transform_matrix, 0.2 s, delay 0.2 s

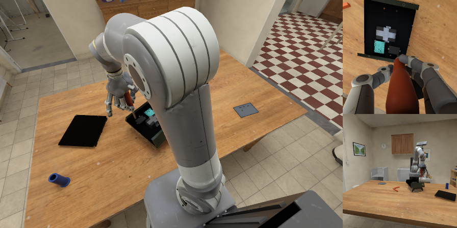R 531 117 252, 1 -3 -100, -52 85 -3, 18, tips 0 -24 175, 30 6 178, 0 18 178, -30 94 176. Base. Camera 9 125 776, 56 -26 -79, -42 -91 0
matrix: -0.854 -0.520 0.010 0.531 -0.520 0.854 -0.030 0.117 0.007 -0.031 -0.999 0.252; gripper: 0.018; thumb: 0.000 -0.024 0.175; index: 0.030 0.006 0.178; middle: 0.000 0.018 0.178; ring: -0.030 0.094 0.176
base: 0.000 0.000 0.000

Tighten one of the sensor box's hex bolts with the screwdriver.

matrix: -0.855 -0.518 0.012 0.530 -0.518 0.855 -0.032 0.118 0.007 -0.033 -0.999 0.232; gripper: 0.004; thumb: 0.000 -0.001 0.164; index: 0.030 -0.003 0.174; middle: 0.000 -0.010 0.164
